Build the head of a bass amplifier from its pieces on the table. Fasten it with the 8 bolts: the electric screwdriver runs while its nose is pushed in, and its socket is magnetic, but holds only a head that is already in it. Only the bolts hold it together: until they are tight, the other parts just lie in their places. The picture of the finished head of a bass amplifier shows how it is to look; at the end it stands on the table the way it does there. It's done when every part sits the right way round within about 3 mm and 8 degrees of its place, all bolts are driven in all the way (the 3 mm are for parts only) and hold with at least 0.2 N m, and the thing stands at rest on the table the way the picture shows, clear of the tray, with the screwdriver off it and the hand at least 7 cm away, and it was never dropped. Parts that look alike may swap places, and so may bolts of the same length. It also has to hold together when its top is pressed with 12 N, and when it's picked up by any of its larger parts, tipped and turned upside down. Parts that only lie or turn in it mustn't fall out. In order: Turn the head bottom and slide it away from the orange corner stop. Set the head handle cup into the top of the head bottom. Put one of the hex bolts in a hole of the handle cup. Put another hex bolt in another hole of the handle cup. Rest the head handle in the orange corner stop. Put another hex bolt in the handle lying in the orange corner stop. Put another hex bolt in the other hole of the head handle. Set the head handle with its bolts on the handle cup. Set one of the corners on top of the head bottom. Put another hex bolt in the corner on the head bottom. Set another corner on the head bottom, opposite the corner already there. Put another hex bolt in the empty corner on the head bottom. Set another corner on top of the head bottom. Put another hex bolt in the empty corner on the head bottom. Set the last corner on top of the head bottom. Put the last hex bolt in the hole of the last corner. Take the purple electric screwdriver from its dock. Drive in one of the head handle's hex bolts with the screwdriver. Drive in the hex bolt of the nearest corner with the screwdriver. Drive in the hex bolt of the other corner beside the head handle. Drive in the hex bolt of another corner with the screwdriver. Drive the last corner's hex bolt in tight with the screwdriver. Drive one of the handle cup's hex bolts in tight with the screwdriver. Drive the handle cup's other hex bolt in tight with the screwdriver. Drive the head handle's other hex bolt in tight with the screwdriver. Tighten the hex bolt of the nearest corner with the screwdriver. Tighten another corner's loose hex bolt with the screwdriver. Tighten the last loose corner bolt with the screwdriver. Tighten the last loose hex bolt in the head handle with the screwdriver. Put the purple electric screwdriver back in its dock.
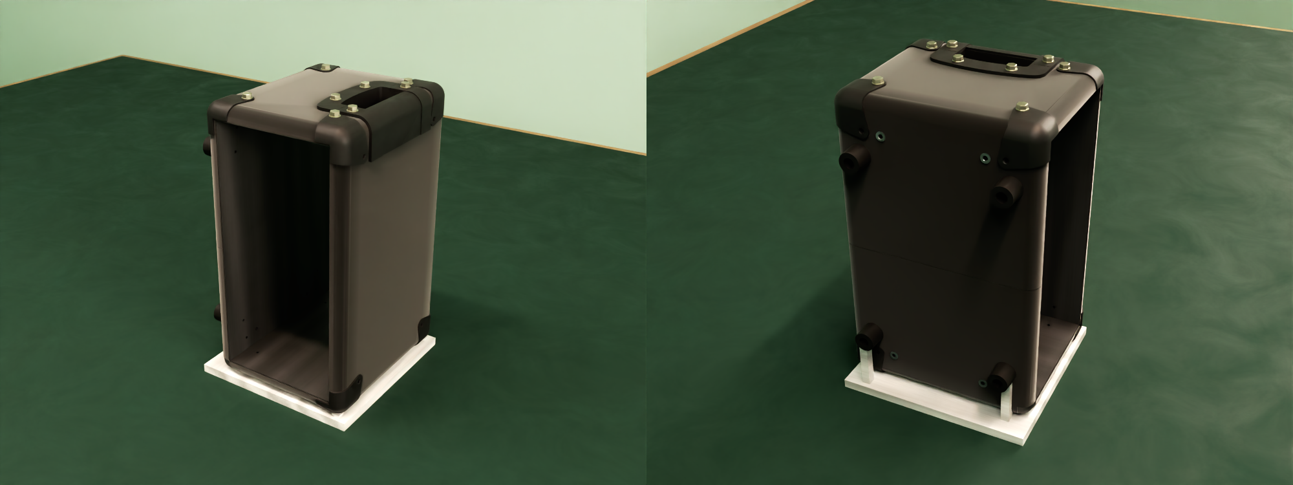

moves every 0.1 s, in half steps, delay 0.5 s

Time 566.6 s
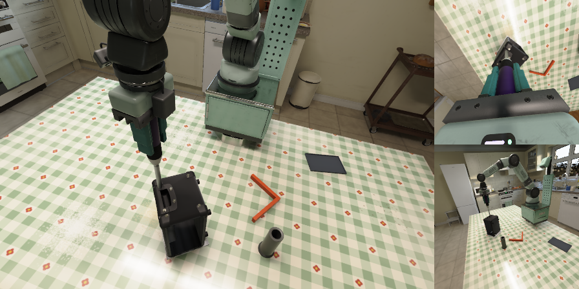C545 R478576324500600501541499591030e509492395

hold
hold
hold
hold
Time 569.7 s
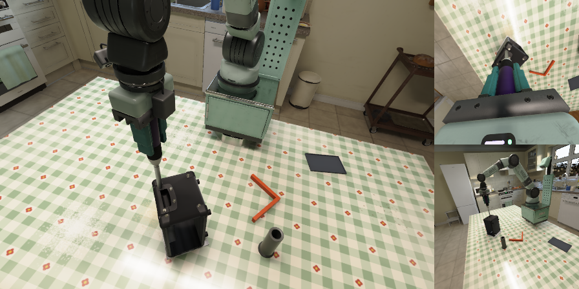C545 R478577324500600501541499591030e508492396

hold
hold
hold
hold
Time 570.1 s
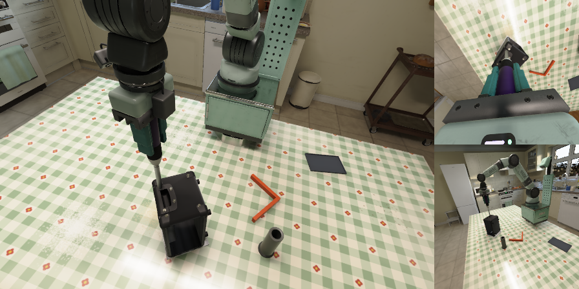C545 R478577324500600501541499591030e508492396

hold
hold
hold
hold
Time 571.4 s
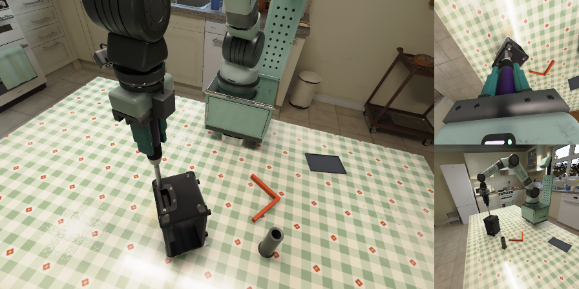C545 R478577324500600501541499591030e508492396

hold
hold
hold
hold
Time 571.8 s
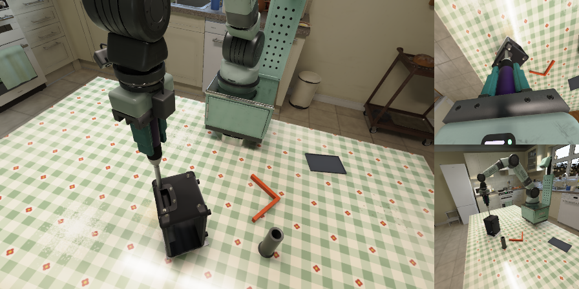C545 R478577324500600501541499591030e508492396

hold
hold
hold
hold
hold
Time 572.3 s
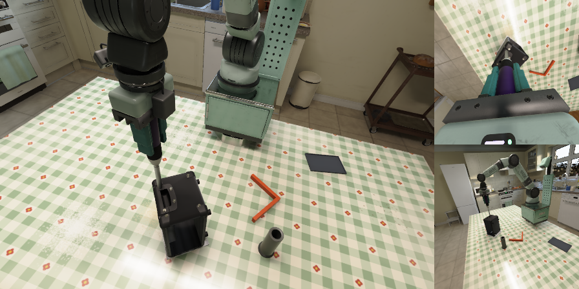C545 R478577324500600501541499591030e508492396

hold
hold
hold
hold
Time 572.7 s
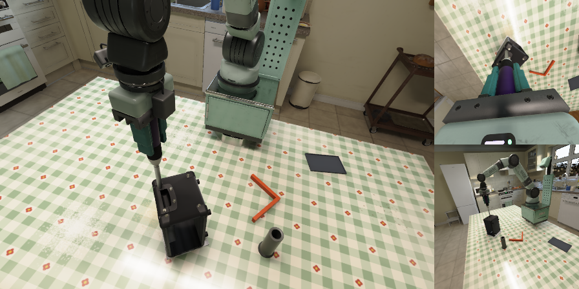C545 R478577324500600501541499591030e508492396

hold
hold
hold
hold
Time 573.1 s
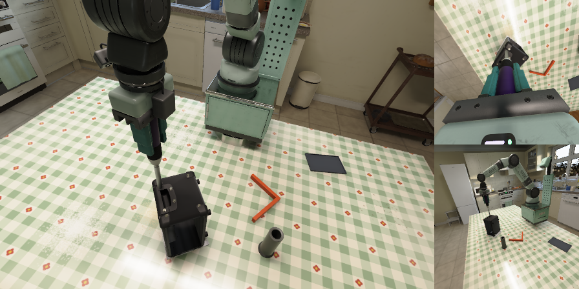C545 R478577324500600501541499591030e508492396

hold
hold
hold
hold
hold
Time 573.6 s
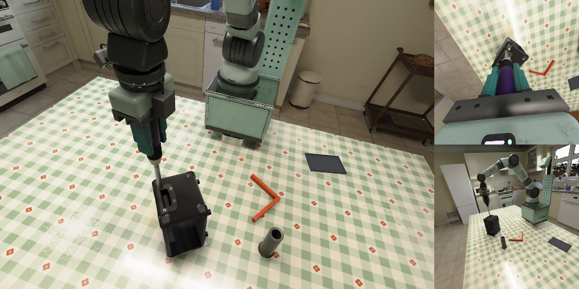C545 R478577324500600501541499591030e508492396

hold
hold
R500504500
R500500500
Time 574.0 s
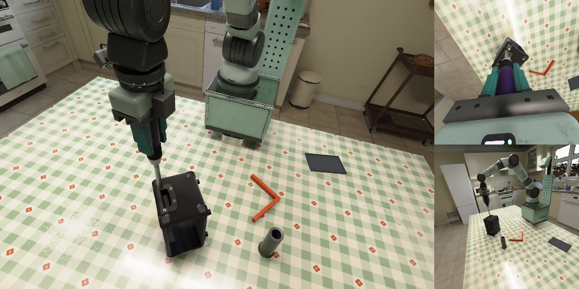C545 R478577324500600501541499591030e508492396

R496498499501500496500
R486500498502500488500
R474502495505500478500
R467504492508500473500
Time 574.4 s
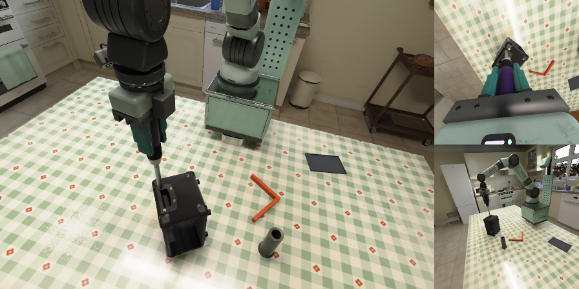C545 R478577324500600501541499591030e508492396

R463506491508500469500
R461510491508500467500
R461512489508500467500
R461514489508500469500
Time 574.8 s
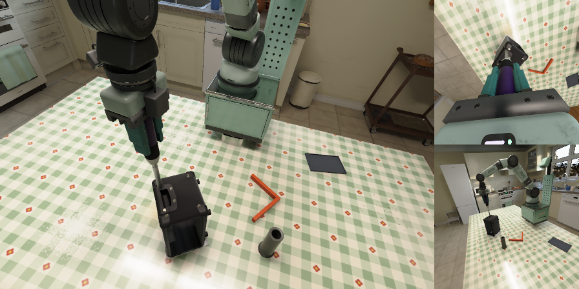C545 R476576324506600501541496591030e506493395

R467516490506500472500
R477512493503500480500
R487508494501500490500
R496502498
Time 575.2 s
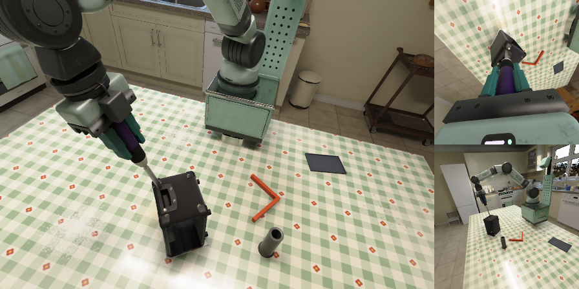C545 R468578322530595508538481590030e493504388

R500498500500502500500
R500492500
R498484500
R498476500
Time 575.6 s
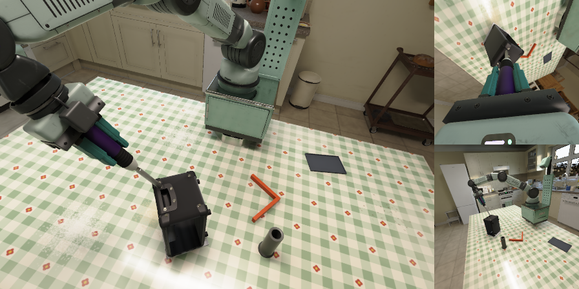C545 R462580320547587512533470589030e481521381

R502476502498500502500
R507482509495500505500
R510488517491502509500
R515488526486502514500
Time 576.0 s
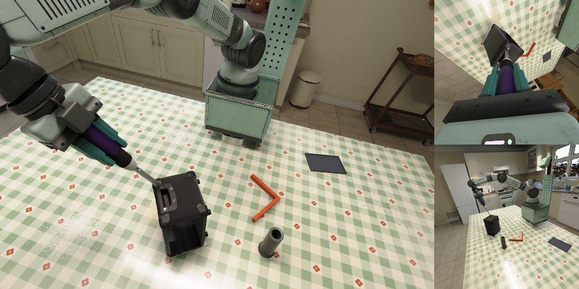C545 R462579320548587512534469589030e480523380

R520486531484504518500
R520486531484504518500
R517492526486502514500
R512492518491500511500
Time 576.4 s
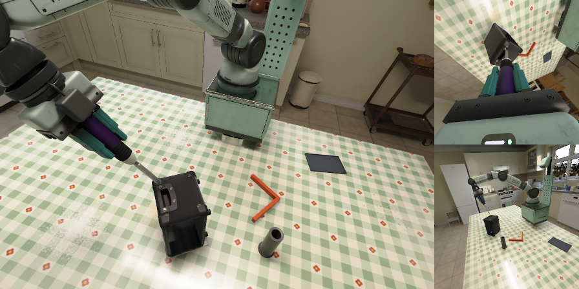C545 R462575321545589510535473590030e481519382

R507492511495502505500
R501494504498502502500
hold
hold
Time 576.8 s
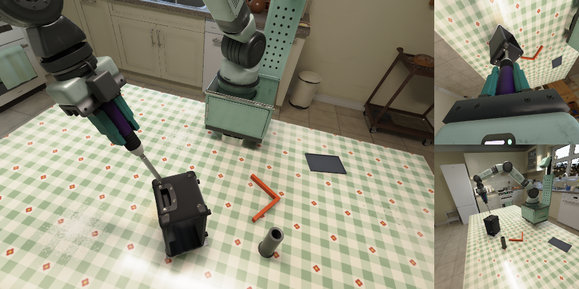C545 R466573328534594498540488591030e490502394

hold
hold
hold
hold
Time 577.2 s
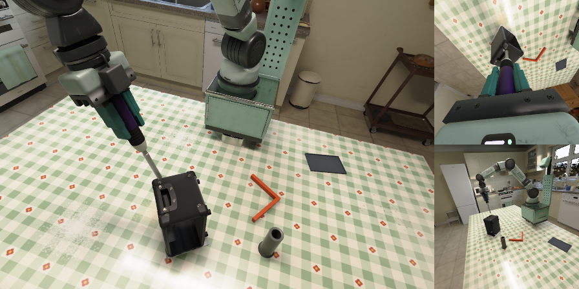C545 R468573329530595494541493591030e493496399

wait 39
R498500498500498498500
R491502493505498495500
R484504484509498489500
R475508477516498484500
R471510472519496478500
R473512472519496478500
R479512477516496482500
R484510482514496488500
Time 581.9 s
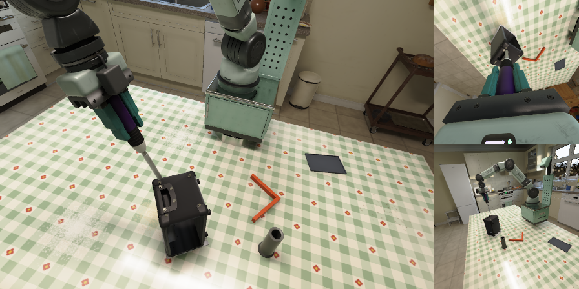C545 R467573329532595496540491591030e492498398

R489504489507498491500
R495502495
R498500500
hold
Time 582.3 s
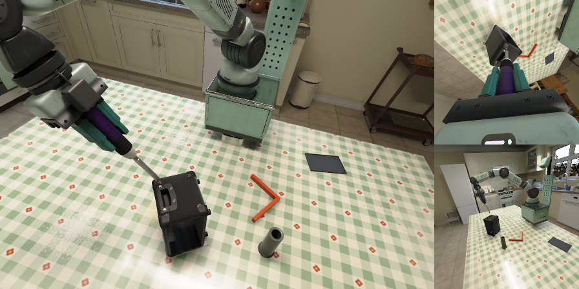C545 R461575323545589508535474590030e482515385

hold
hold
hold
hold
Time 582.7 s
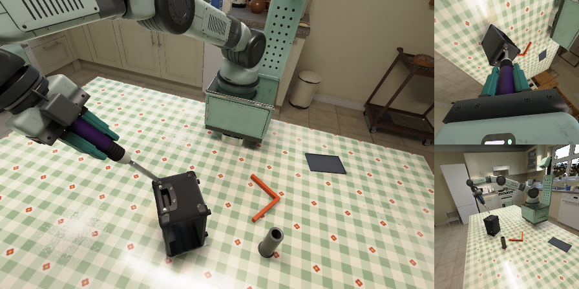C545 R459576321551585515531466588030e477530378

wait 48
R500502502
R499512504
R501520508
R501518506
R499508504
hold
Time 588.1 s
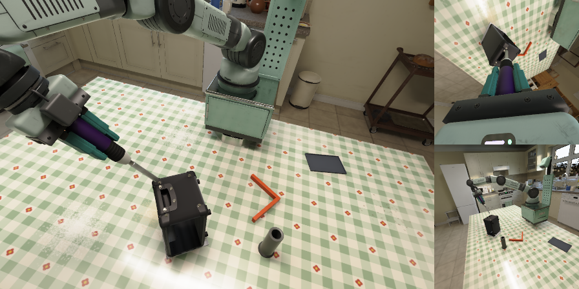C545 R459576321551585515531466589030e477529378

R500498500
hold
hold
hold
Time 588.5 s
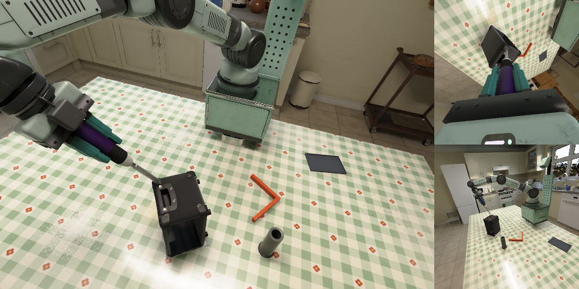C545 R459580322551585515531466589030e477527379

hold
R502500500
hold
R502500500
R500500500494490499500
R500500500488478496500
R500500500485474494500
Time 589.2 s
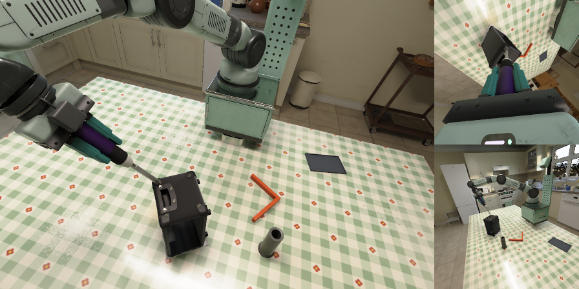C545 R459580322551585515531466589030e477527379

R500502502483472494500
R500502502482472496500
R500500502484472496500
R500500500484472496500
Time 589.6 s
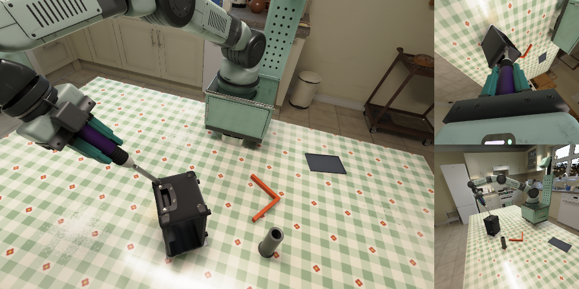C545 R459581322550585515527468591030e477527380

R500500500484472496500
R500500500490482499500
hold
R502500500
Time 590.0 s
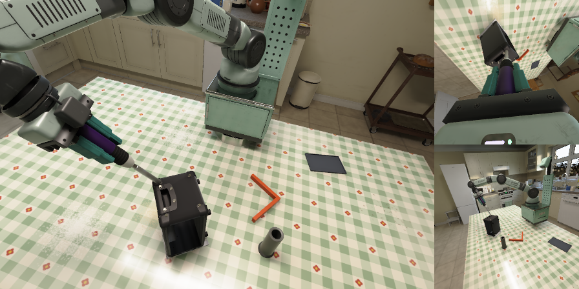C545 R459581322551585515506479598030e476527380

hold
R502500500500500498500
hold
R500500500504508501500
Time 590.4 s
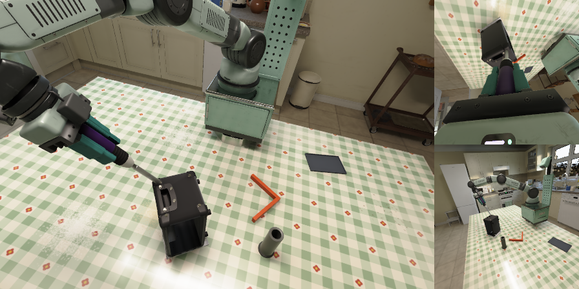C545 R459581322550585515490488599030e476527381

R498500498511520505500
R498500498515526506500
R498500500515526506500
R498500502516528504500
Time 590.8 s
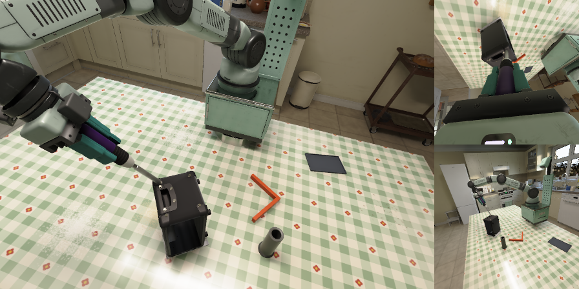C545 R459581322551585515490488599030e476527381

R500500502518528504500
R502500500517528506500
R502498500515526506500
R500498498512518504500
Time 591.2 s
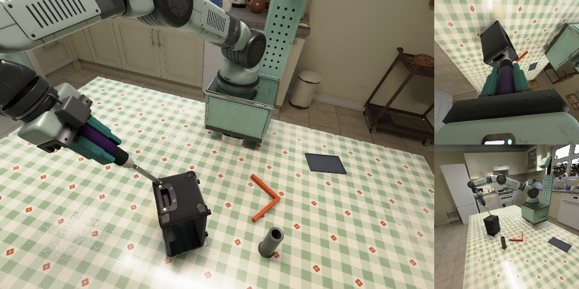C545 R459581322551585515505480598030e476528380

R500500498
hold
hold
Re491498509
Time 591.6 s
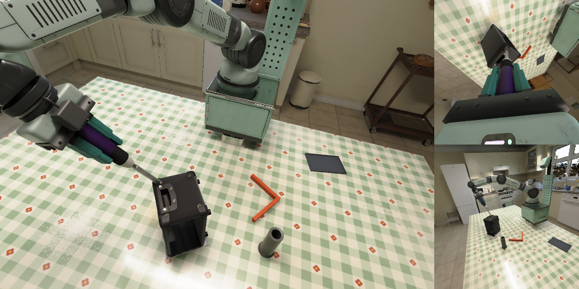C545 R459581322550585515526469591030e477527380

hold
R508494503497502508500
R521488507494502517500
R531484508492500527500
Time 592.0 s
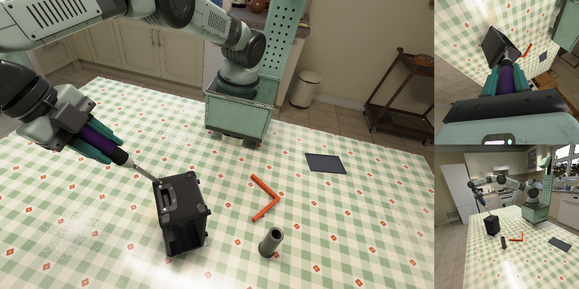C545 R459581322550585515531466589030e477527379

R535486509492500529500
R535488511490500529500
R537490511490500529500
R537492511492500529500
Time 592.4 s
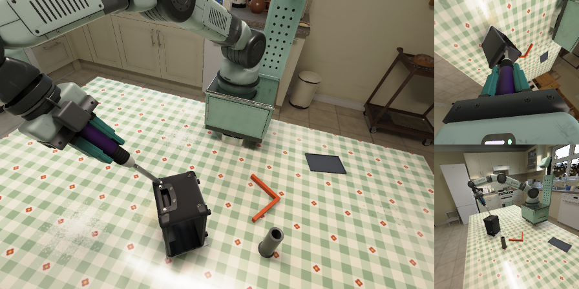C545 R460580322548587514533468589030e478525381

R535496511492500529500
R535498511492500529500
R537498511492500529500
R529500510495500520500
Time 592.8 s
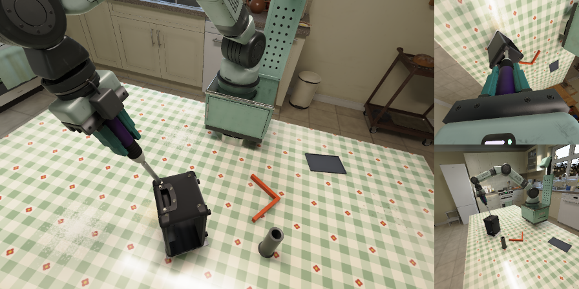C545 R468577325528596508538481590030e489507389

hold
R506502503
R504500501
hold
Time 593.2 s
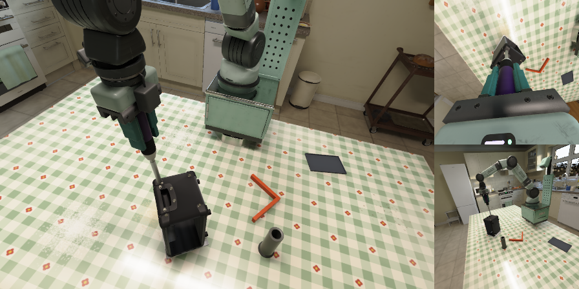C545 R475576327507600502541496591030e502494396

hold
hold
hold
hold
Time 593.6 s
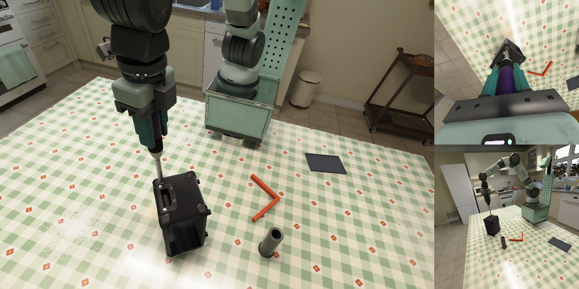C545 R479575328500600500541500591030e507490400

R500500500500500500500e487502506
hold
hold
R502492500
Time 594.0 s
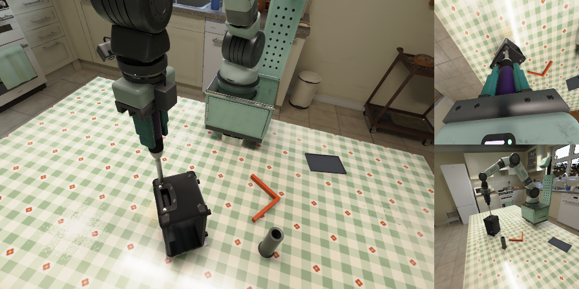C545 R479575328500600500541500591030e507490400

R502482498
R505476495
R507480493500502500500
R507488495
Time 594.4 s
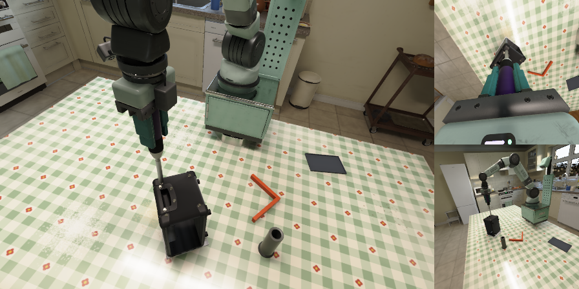C545 R479575328500600500541500591030e506491400

hold
hold
hold
hold
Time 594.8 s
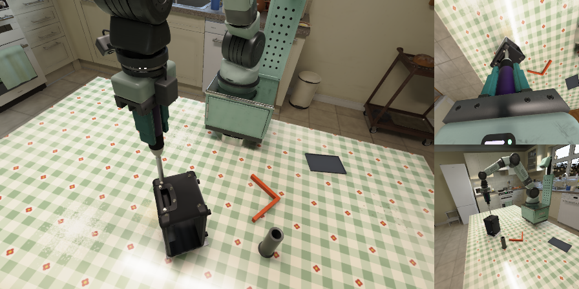C545 R479572327500600500541500591030e506490401

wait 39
R500498498502500500500
R503500492506500501500
R506502485510500503500
R507502477515500506500
R510502471519500507500
R510502471519500507500
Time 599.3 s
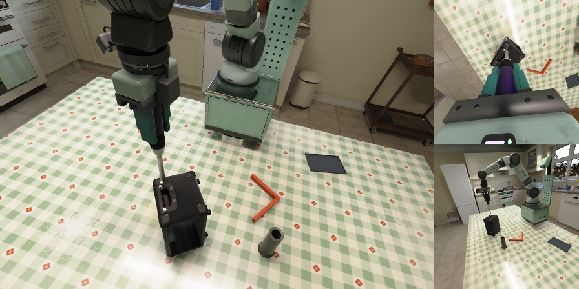C545 R480571327500600500542499591030e507490400

R510504473520498505500
R507504481514500504500
R503504490508500503500
R502500496
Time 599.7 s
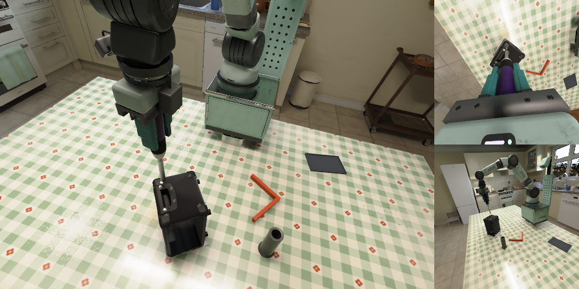C545 R481572323497600510542492590030e506494395

hold
hold
hold
hold
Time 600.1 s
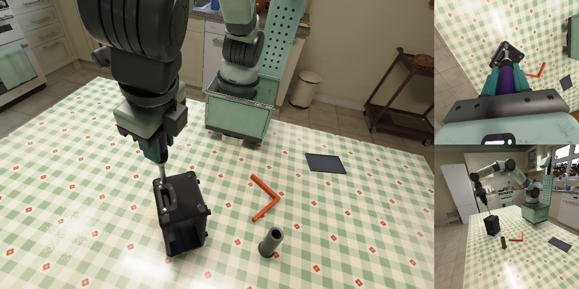C545 R483573318494598521542483589030e507501384

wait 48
R496504503
R491512507
R487516510
R491510509
R496504503
hold
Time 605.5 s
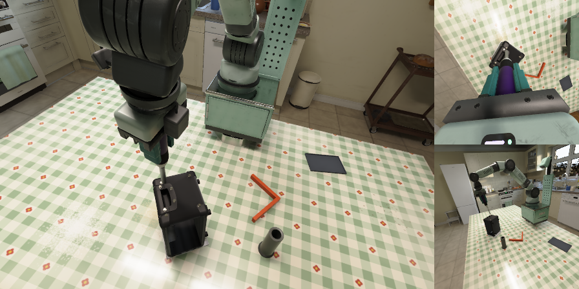C545 R483573318494597522542483589030e507502383

hold
hold
hold
hold
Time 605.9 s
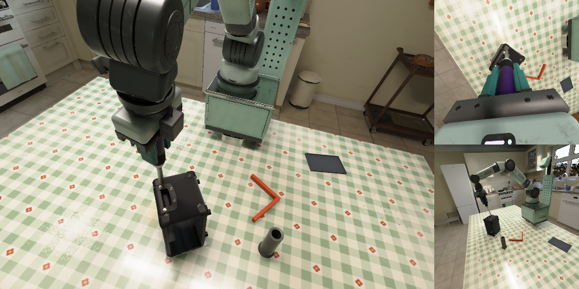C545 R481576319494597522542483589030e506502384

R500500500
hold
R500502502
R496500514492500497500
R490496527479500493500
R487496537473500492500
R489496539471500492500
R492498527481500493500
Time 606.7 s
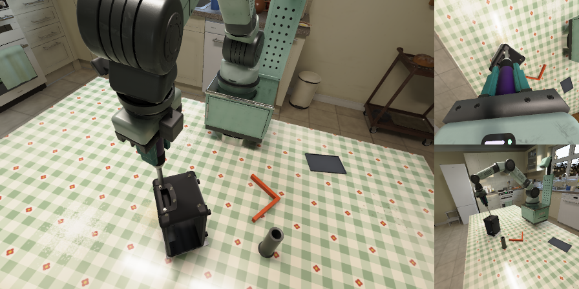C545 R481576319494597522542483589030e506502384

R496500512492500497500
hold
hold
hold
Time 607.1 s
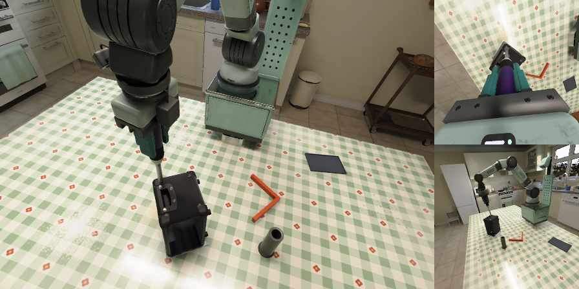C545 R479576324498600510541492591030e505495393

hold
hold
hold
R500504500
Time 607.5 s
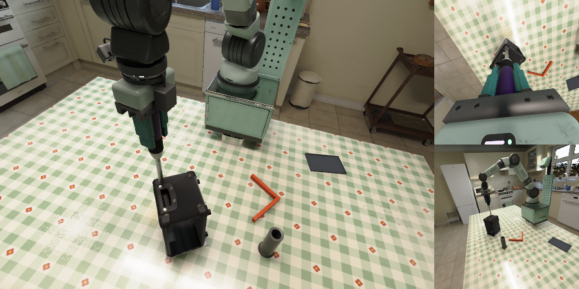C545 R478576328500600500541500591030e505491400

R500506500
R500506500
R500508500
hold
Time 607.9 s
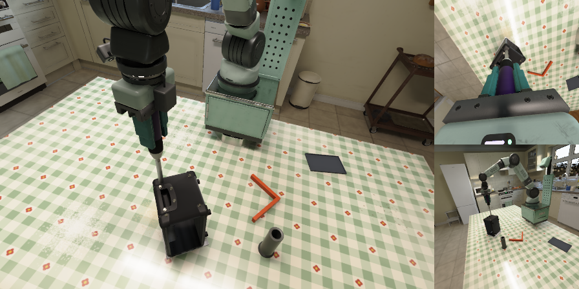C545 R478576328500600500541499591030e505491400

hold
R500506500
R500508500
hold
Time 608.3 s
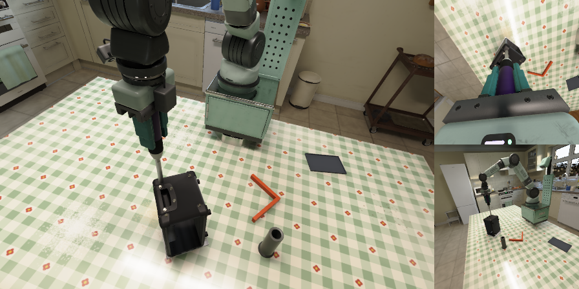C545 R478576328500600501541499591030e505491400

hold
hold
hold
hold
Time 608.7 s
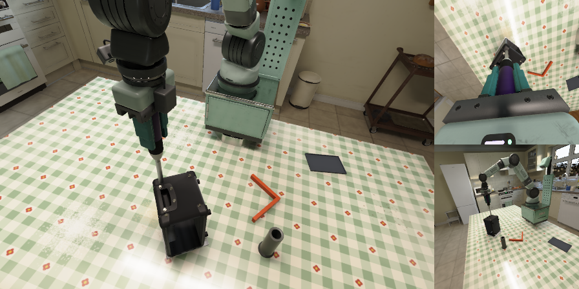C545 R478576328500600501541499591030e505491400

hold
hold
hold
hold
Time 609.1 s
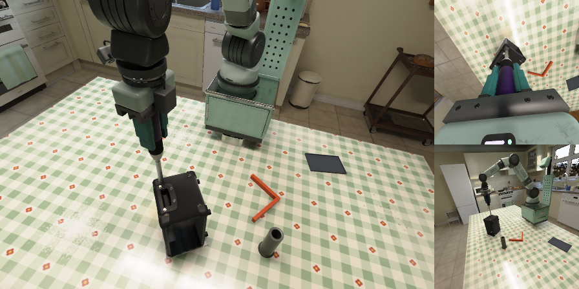C545 R478577328500600501541499591030e505491400

hold
hold
hold
hold
